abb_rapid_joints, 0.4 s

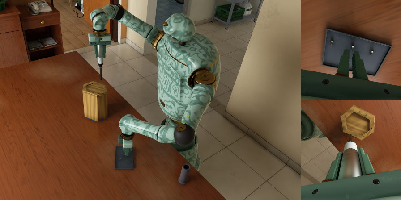R joints 130 37 -96 94 -109 126 -66, 480 -181 393, 0 0 -100, 99 -17 0, 31. L joints 84 46 -98 104 -132 87 -163, 465 218 34, 0 0 -100, 32 95 0, 8. Torso joints 282. Base. Camera 835 1080 1133, -38 -69 -62, -90 42 9
T_ROB_R: MoveAbsJ [130.3,37.1,-95.5,94.3,-109.0,125.9,-66.1], vmax, fine, tool0;
T_ROB_R: g_MoveTo 30.7;
T_ROB_L: MoveAbsJ [83.6,45.8,-98.3,103.7,-131.6,87.4,-163.4], vmax, fine, tool0;
T_ROB_L: g_MoveTo 8.4;
Set_torso [282.5];
Set_base [0.0,0.0,0.0];

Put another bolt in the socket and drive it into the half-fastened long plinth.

T_ROB_R: MoveAbsJ [128.3,37.5,-95.2,95.7,-109.4,124.0,-64.2], vmax, fine, tool0;
T_ROB_R: g_MoveTo 0.0;
T_ROB_L: MoveAbsJ [81.6,45.1,-98.0,101.8,-132.3,86.2,-159.8], vmax, fine, tool0;
T_ROB_L: g_MoveTo 9.2;
